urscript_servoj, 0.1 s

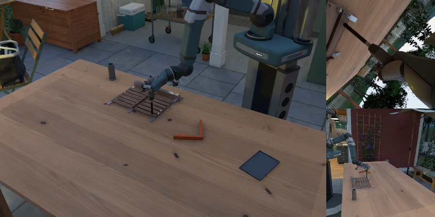R joints 9 60 111 -70 -90, 680 -130 168, 68 -71 -16, 71 70 -11, 0, tips 35 62 103, 20 36 70, 6 35 71. Torso joints 711. Base. Camera 1239 1015 880, -43 -71 -55, -85 52 -1
servoj([0.1530, 1.0407, 1.9392, -1.2169, -1.5628])
rq_move(255)
set_thumb([0.035, 0.062, 0.103])
set_index([0.020, 0.036, 0.070])
set_middle([0.006, 0.035, 0.071])
set_torso([0.711])
set_base([0.000, 0.000, 0.0000])

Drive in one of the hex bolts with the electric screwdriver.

servoj([0.1552, 1.0402, 1.9416, -1.2155, -1.5598])
set_thumb([0.034, 0.065, 0.102])
set_index([0.021, 0.046, 0.058])
set_middle([0.005, 0.044, 0.056])
set_base([0.000, 0.000, 0.0004])
